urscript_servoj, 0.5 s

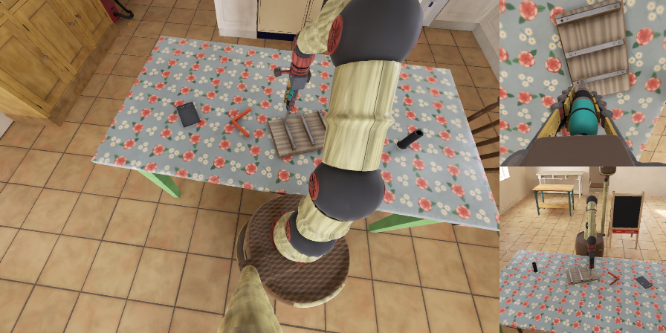R joints 21 13 26 91 1 50 85, 563 -198 934, 0 0 -100, -96 28 0, 34. Torso joints 155. Base. Camera 33 170 1623, 38 -13 -91, -31 -95 0
servoj([0.3596, 0.2287, 0.4607, 1.5848, 0.0114, 0.8723, 1.4879])
rq_move(190)
set_torso([0.155])
set_base([0.000, 0.000, 0.0000])

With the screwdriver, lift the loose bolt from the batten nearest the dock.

servoj([0.3581, 0.2351, 0.4648, 1.5840, 0.0101, 0.8668, 1.4903])
rq_move(255)
